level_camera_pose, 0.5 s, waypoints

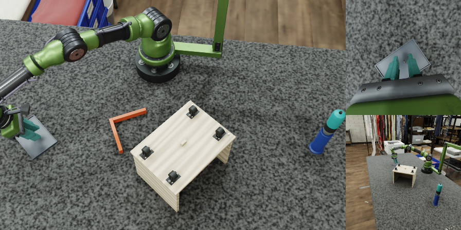R -470 1067 598, 40 91 13, 31 0 -95, 26. Camera 1108, -1 85 53, 100 1 0
R382767400540591513531500405026

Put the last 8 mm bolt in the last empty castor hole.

R383772400540591513531500405010
